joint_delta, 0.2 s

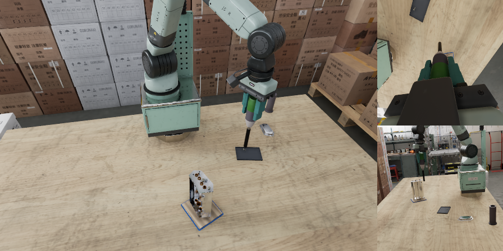R joints -20 19 17 102 -6 60 -75, 374 224 360, 0 0 -100, 91 42 0, 35. Camera 904 -67 800, -75 13 -65, 18 98 -1

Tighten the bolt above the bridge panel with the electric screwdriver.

R550498482488502514455465
